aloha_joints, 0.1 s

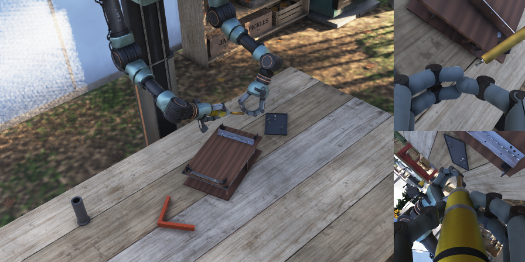R joints 7 1 71 61 -86 119, 435 -44 964, -4 87 -50, -64 -40 -65, 24, tips 0 -22 145, 12 20 146, -12 19 146. L joints 5 0 69 35 -77 43, 428 106 867, 0 -56 -83, -62 -65 44, 0, tips 0 5 128, 12 -4 129, -12 -5 129. Torso joints 943. Base. Camera 1531 -920 2012, -64 44 -63, 62 78 -8
[0.096, -0.001, 1.204, 0.610, -1.351, 0.750, 0.00, 0.000, 0.005, 0.128, 0.012, -0.004, 0.129, -0.012, -0.005, 0.129, 0.124, 0.020, 1.236, 1.066, -1.508, 2.083, 0.19, 0.000, -0.022, 0.145, 0.012, 0.020, 0.146, -0.012, 0.019, 0.146, 0.943, 0.000, 0.000, 0.000]

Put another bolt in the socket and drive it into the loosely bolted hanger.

[0.095, -0.001, 1.205, 0.611, -1.350, 0.750, 0.00, 0.000, 0.005, 0.128, 0.012, -0.003, 0.129, -0.012, -0.004, 0.129, 0.121, 0.022, 1.246, 1.068, -1.512, 2.088, 0.07, 0.000, 0.005, 0.132, 0.012, -0.001, 0.138, -0.012, -0.002, 0.138, 0.943, 0.000, 0.000, 0.000]
